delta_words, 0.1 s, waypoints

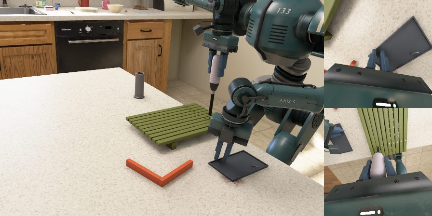R 195 270 963, 0 100 0, -57 0 82, 34. L 203 461 753, -9 99 10, 92 12 -38, 12. Base. Camera 485, 3 39 92, 100 -7 0

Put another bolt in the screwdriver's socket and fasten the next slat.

R right 1 down 2 away 1 close 33 L down 4 near 1 tipaway 0
